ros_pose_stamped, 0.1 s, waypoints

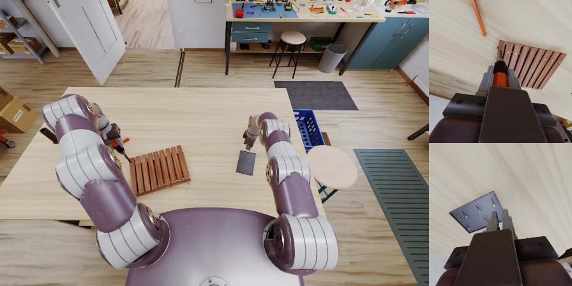R 582 -184 824, -1 0 -100, 89 -46 -1, 12. L 474 480 984, -1 -1 -100, 33 -94 0, 31. Base. Camera 16 4 1714, 55 1 -83, 2 -100 0
right_pose: {position: {x: 0.5824, y: -0.1844, z: 0.8241}, orientation: {x: -0.854, y: -0.520, z: 0.002, w: 0.002}}
right_gripper: {position: 0.0123}
left_pose: {position: {x: 0.4742, y: 0.4796, z: 0.9839}, orientation: {x: 0.986, y: 0.169, z: -0.007, w: 0.002}}
left_gripper: {position: 0.0307}
base: {forward: 0.0000, left: 0.0000, turn_left: 0.000}

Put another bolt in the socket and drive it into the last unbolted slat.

right_pose: {position: {x: 0.5825, y: -0.1844, z: 0.8246}, orientation: {x: -0.854, y: -0.520, z: 0.002, w: 0.002}}
right_gripper: {position: 0.0116}
left_pose: {position: {x: 0.4739, y: 0.4797, z: 0.9844}, orientation: {x: 0.986, y: 0.169, z: -0.006, w: 0.000}}
left_gripper: {position: 0.0000}
base: {forward: 0.0002, left: -0.0008, turn_left: 0.000}
